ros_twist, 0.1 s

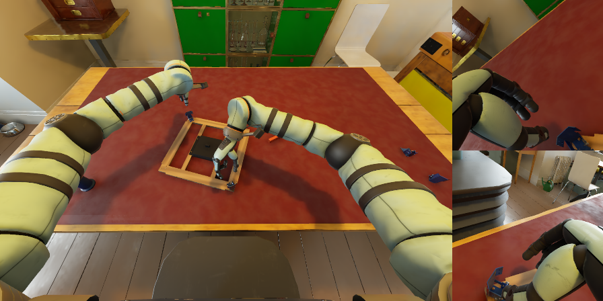R 379 -7 85, -46 -22 -86, -46 89 2, 24, tips 13 14 104, 13 65 106, 5 37 62. L 701 175 113, 7 2 -100, -89 -44 -7, 19, tips 13 -23 105, 18 -55 105, 3 -55 105. Base. Head 0 46. Camera 171 0 539, 54 0 -84, 0 -100 0

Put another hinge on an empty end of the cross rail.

right_twist: {linear: {x: 0.005, y: 0.002, z: -0.004}, angular: {x: 0.00, y: 0.00, z: 0.00}}
right_gripper: {position: 0.024}
right_thumb: {thumb_x: 0.000, thumb_y: 0.000, thumb_z: 0.000}
right_index: {index_x: 0.000, index_y: 0.000, index_z: 0.000}
right_middle: {middle_x: 0.000, middle_y: 0.000, middle_z: 0.000}
left_twist: {linear: {x: 0.000, y: 0.000, z: 0.000}, angular: {x: 0.00, y: 0.00, z: 0.00}}
left_gripper: {position: 0.019}
left_thumb: {thumb_x: 0.000, thumb_y: 0.000, thumb_z: 0.000}
left_index: {index_x: 0.000, index_y: 0.000, index_z: 0.000}
left_middle: {middle_x: 0.000, middle_y: 0.000, middle_z: 0.000}
cmd_vel: {linear: {x: 0.000, y: 0.000}, angular: {z: 0.00}}
head: {pan: 0.00, tilt: 0.00}
